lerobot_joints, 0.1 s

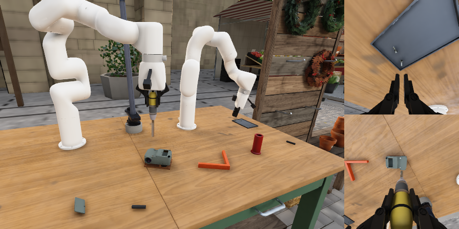R joints 29 -7 18 115 3 71 76, 354 3 279, -1 0 -100, -49 -87 0, 31. L joints -58 5 -23 141 -7 46 -21, 97 692 64, -14 -16 -98, 81 -58 -2, 9. Camera 1054 -230 480, -86 39 -33, 41 91 3
{"right_j1.pos": 29.2, "right_j2.pos": -6.7, "right_j3.pos": 18.1, "right_j4.pos": 115.4, "right_j5.pos": 2.6, "right_j6.pos": 71.0, "right_j7.pos": 76.0, "right_grip.pos": 35, "left_j1.pos": -58.0, "left_j2.pos": 4.5, "left_j3.pos": -23.0, "left_j4.pos": 140.9, "left_j5.pos": -6.8, "left_j6.pos": 45.8, "left_j7.pos": -21.4, "left_grip.pos": 10}

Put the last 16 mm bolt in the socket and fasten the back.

{"right_j1.pos": 29.2, "right_j2.pos": -6.7, "right_j3.pos": 18.1, "right_j4.pos": 115.3, "right_j5.pos": 2.6, "right_j6.pos": 71.2, "right_j7.pos": 76.0, "right_grip.pos": 1, "left_j1.pos": -57.0, "left_j2.pos": 8.6, "left_j3.pos": -22.4, "left_j4.pos": 136.8, "left_j5.pos": -7.8, "left_j6.pos": 50.4, "left_j7.pos": -19.7, "left_grip.pos": 10}
